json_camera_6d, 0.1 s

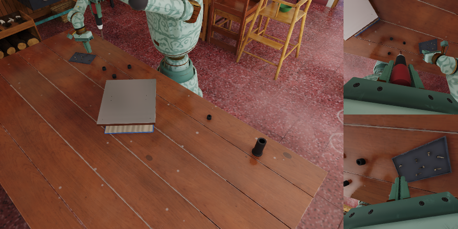R -525 -406 1605, 17 76 63, -91 -13 40, 2. L -386 -520 1301, 0 67 74, -76 -48 44, 38. Base. Camera 972, -1 -67 -74
{"right": {"position": [-0.525, -0.406, 1.605], "rotation": [-0.389, 0.639, -0.664, -0.906, -0.133, 0.402], "gripper": 0.002}, "left": {"position": [-0.386, -0.520, 1.301], "rotation": [-0.650, 0.565, -0.508, -0.760, -0.481, 0.438], "gripper": 0.038}, "base": [0.000, 0.000, 0.000]}

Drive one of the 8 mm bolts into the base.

{"right": {"position": [-0.515, -0.419, 1.574], "rotation": [-0.186, 0.549, -0.815, -0.924, 0.185, 0.335], "gripper": 0.004}, "left": {"position": [-0.386, -0.520, 1.300], "rotation": [-0.650, 0.564, -0.509, -0.760, -0.480, 0.438], "gripper": 0.000}, "base": [0.000, 0.000, 0.000]}
